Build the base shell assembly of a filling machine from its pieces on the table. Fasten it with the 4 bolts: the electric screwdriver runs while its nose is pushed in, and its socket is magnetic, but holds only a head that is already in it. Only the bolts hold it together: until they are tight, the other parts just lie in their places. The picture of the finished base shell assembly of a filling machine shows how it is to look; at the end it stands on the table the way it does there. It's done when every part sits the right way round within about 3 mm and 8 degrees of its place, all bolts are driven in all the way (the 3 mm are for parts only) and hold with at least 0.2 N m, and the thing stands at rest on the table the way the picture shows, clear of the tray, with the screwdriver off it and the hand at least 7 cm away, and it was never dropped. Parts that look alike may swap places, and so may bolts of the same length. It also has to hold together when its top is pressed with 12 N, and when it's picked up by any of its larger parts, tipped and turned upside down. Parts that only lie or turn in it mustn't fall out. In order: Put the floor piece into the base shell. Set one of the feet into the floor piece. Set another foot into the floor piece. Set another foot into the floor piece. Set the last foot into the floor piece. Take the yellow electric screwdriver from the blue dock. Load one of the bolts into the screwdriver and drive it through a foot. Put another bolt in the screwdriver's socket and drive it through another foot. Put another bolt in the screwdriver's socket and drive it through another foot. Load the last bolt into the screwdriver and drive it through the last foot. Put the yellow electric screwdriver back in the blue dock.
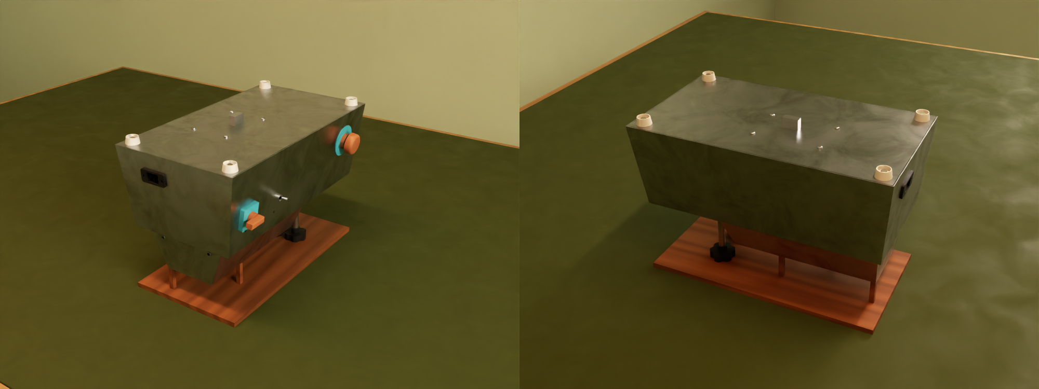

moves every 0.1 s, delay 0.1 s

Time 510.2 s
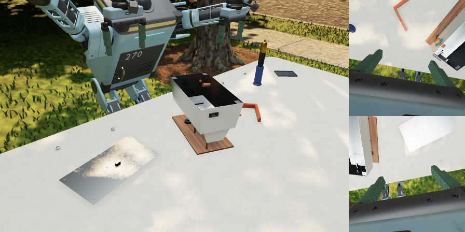C530 R461571465500600500424500434110e390527493 L558582541499600500425500434110e578562607

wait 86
R500499500 L500499500
R500494500e500494502 L500494500
R500487501e500486504 L500487500e498487501
R499480501e500478505 L499480501e498480502
R499476501499500500500e500473505 L499476501e497476502
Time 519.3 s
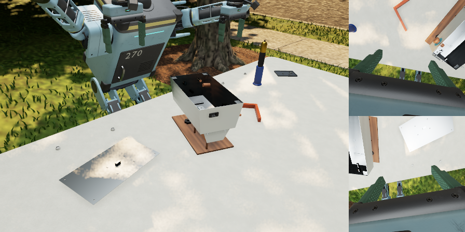C530 R461566465500600500424500435110e390522494 L558578541499600500425500434110e577556608

R500471500e500469505 L500471500499500499500e496471502
R500468500e500465505 L500468500e496468502
R500466501500500499500e499462504 L500466500e495466502
R500467501e498460503 L499466501e495466502
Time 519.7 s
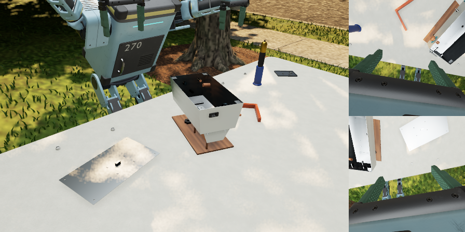C530 R461553466501600499424500435110e391508498 L557564542500600499425500434110e575542609

R500469500e498459500 L499469501e495467503
R500474500e498461498 L500474500e495472502
R500480499e498465496 L501480499e495478501
R501488499501500501500e498472493 L501488499
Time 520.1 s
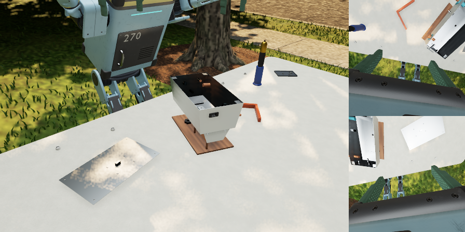C530 R461540466501600499424501435110e392496501 L557551542500600499425499434110e572530610

R502496498e499482491 L501497499501500501500e497494500
R502502498e499491492 L501503499
Le499504498
hold
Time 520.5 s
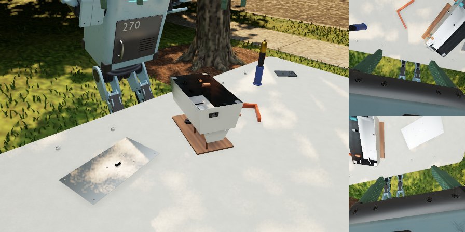C530 R462538465500600500424500435110e392491499 L558550541499600500425500434110e571528610

R499499500500500500500
hold
L500497500
hold
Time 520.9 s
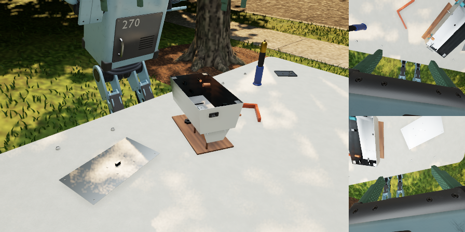C530 R461539465500600500424500435110e392491499 L558550541499600500425500434110e571529609

hold
hold
hold
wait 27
R498500498500501500500
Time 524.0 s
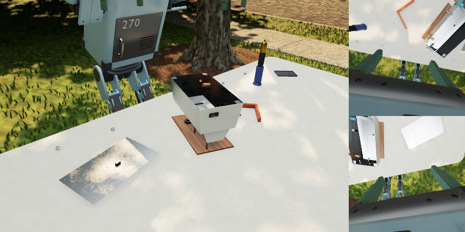C530 R461538465500600500424501435110e392491499 L558550541499600500425499434110e571529609

R495499495499503499500
R492498491499504497500
R489498488499505496500
R485498485498507496500
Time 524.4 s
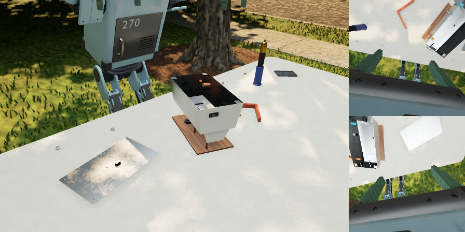C530 R458538462504600499421503439110e388492499 L558550541499600500425499434110e571529609

R482498483497509495500e483502504
R480498481497510494500
R476498479498510493500e477505504
R473499477498511492500
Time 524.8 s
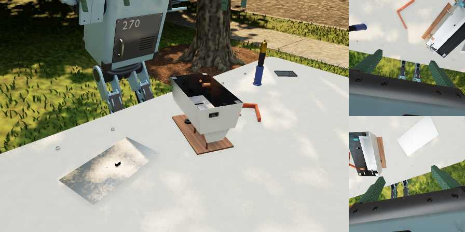C530 R449537453512599494413508451110e379494500 L558550541499600500425499434110e571529609

R470502475498513491500e473508505
R468505474498514491500
R467506475498514490500e470513506
R465510475498515489500
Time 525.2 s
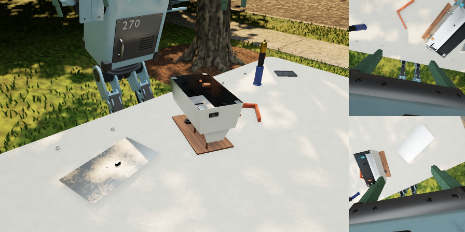C530 R435539442525596487407520469110e367499502 L558550541499600500425499434110e571529609

R464514475499515488500e468520505
R465518475500515488500
R468522476500515487500e471526504
R472529478501514487500
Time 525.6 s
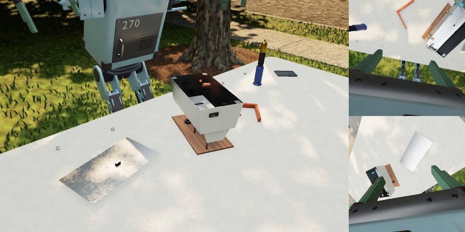C530 R420547431539590480408538491110e353509504 L558550541499600500425499434110e571529609

R477533480502513487500e476533502
R483537482502513486500
R490540484503512486500
R498543488505510486500
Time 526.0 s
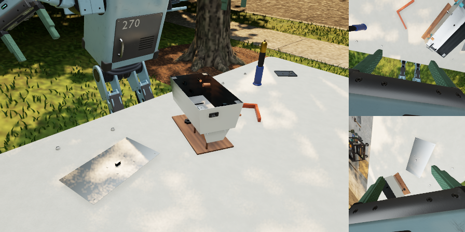C530 R412563423553581474418557510110e344526504 L558550541499600500425499434110e571529609

R504541491505508488500e494537495
R508538496506505491500e498537493
R509532500507502495500
R510527502508499497500
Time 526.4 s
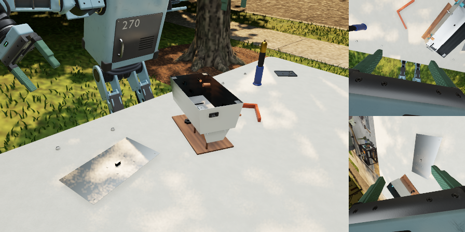C530 R415578421562575477429567522110e343541501 L558549541499600500425499434110e571528610

R512528505509497499500
R516522506509495500500e514528487
R521518507508494501500
R528515509508492502500e523519483
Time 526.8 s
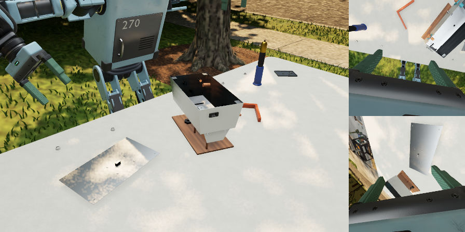C530 R421589423564577491427564526110e348554495 L558550541499600500425500434110e571530609

R531511508507492503500
R530508508506492503500e526510483
R532506509505491504500
R532499508503490505500e529502483
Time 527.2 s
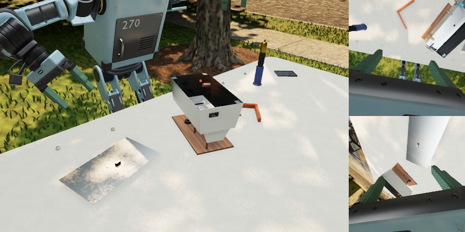C530 R435593427560580506421558521110e360559488 L558550541499600500425500434110e571529609

R532496509502490507500
R530491508501491507500e530493485
R529488508500491508500
R527485507498492509500e531487488
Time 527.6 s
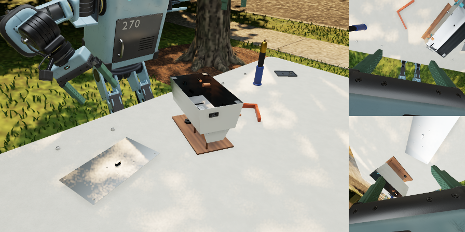C530 R449590431549586516413548510110e374557481 L558550541499600500425499434110e571529609

R525484506498492509500
R522479505497493509500e528481491
R519479505496494510500
R515478503496497511500e525478495
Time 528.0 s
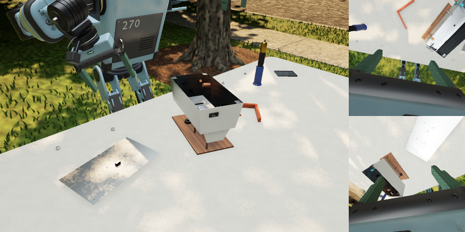C530 R459582433534593516406535498110e387550477 L558550541499600500425500434110e571530609

R511481501497503512500
R505489496498512514500e520479499
R500498492498518513500
R496504491498519510500e509490501
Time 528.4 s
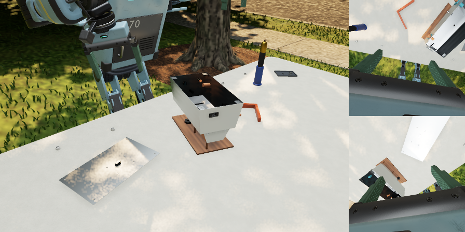C530 R461576432517598509402516512110e396541476 L558550541499600500425499434110e571529609

R493508491499519509500
R493507491499518507500e504494500
R492512492499517507500
R493505492498515505500
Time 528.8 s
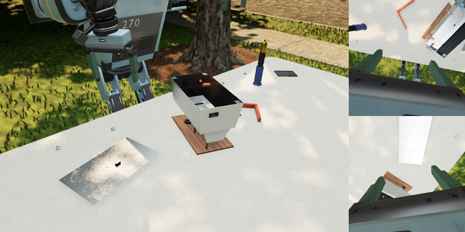C530 R458580428507600505408505539110e398540476 L558551541499600501425500434110e571530609

R494502493498513504500e501495501
R494506495499511504500
R496505496499510503500
R497504496499508502500
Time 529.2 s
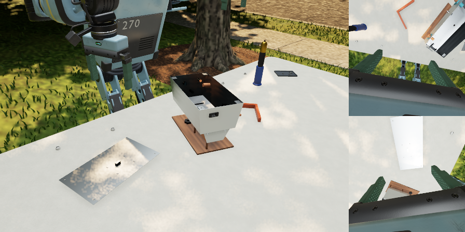C530 R456582425502600501416501554110e398539476 L558550541499600500425499434110e571529609

R497503497499506502500
R497502498
R499501499499501501500
hold
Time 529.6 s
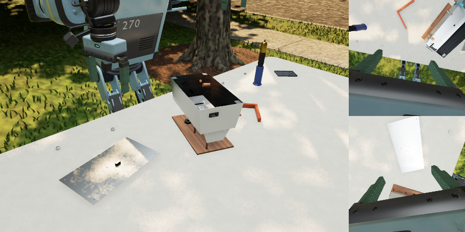C530 R455583424500600500420500559110e399539476 L558550541499600500425499434110e571529609

R500500500
hold
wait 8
R500501500500501500494
R500508501e498500500
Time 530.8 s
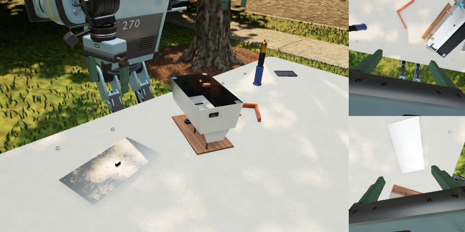C530 R455583424500600500420500559109e399539476 L558550541499600500425499434110e571529609

R500518501500500500486
R500529499
R500539499501500500484
R500543499
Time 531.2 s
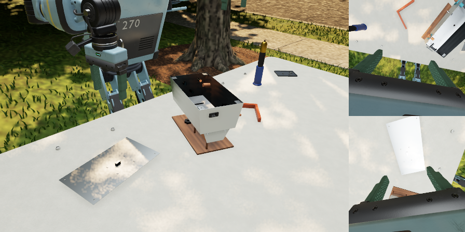C530 R455593424500600500420500560083e398544476 L558550541499600500425499434110e571529609

R500546500500500499483
R500547500e499517500
R500548500500500500484
R500547499
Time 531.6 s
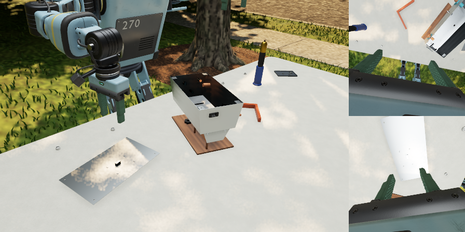C530 R455613424500600501420500560052e398552476 L558550541499600500425499434110e571529609

R500544499500500500490
R501538500
R501531500499500500495
R500522500
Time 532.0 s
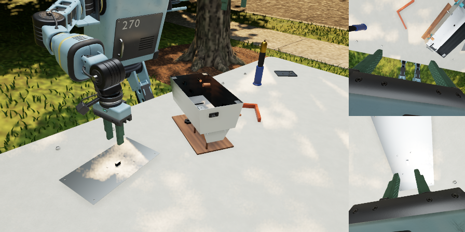C530 R455631424500600501420499560030e401560477 L558550541499600500425500434110e571529609

R500514501
R500507501
R500502500
hold
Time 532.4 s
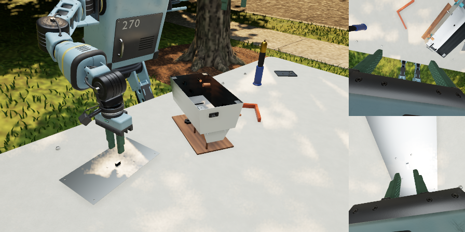C530 R455637424500600500420500560030e402562477 L558550541499600500425499434110e571529609

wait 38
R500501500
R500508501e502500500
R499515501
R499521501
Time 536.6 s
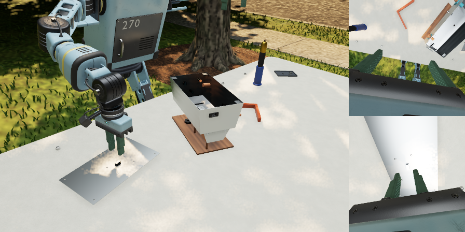C530 R455640424500600500420500560030e403563477 L558550541499600500425499434110e571529609

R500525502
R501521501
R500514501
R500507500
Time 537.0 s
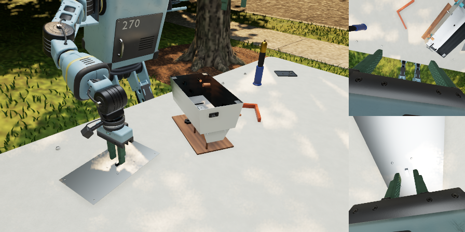C530 R455649425500600500420500560030e405567478 L558550541499600500425499434110e571529609

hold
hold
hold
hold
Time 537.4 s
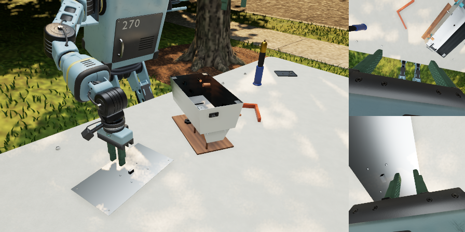C530 R455649425500600500420500560030e405568478 L558550541499600500425499434110e571529609

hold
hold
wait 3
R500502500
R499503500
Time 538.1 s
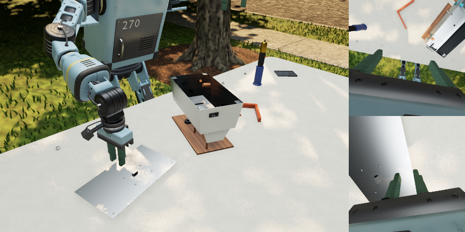C530 R455650425500600500420500560030e405568478 L558550541499600500425499434110e571529609

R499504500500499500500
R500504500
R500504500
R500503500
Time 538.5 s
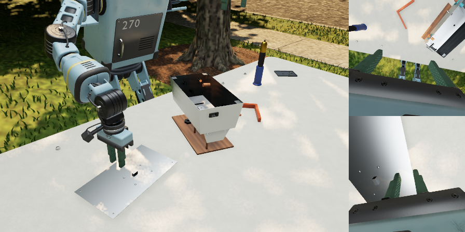C530 R454651425500600500419500559030e406569478 L558550541499600500425499434110e571529609

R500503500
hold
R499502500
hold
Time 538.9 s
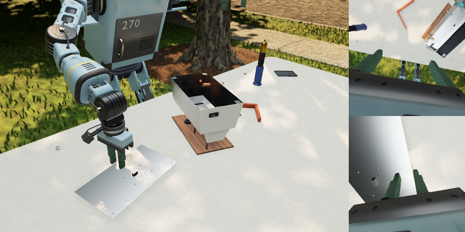C530 R454652425500600500419500559030e406569478 L558550541499600500425499434110e571529609

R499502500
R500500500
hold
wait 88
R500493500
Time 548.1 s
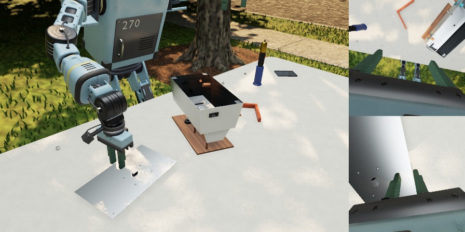C530 R454652425500600500419500559030e406569478 L558550541499600500425499434110e571529609

R500483500
R501473500
R504468501
R506472501
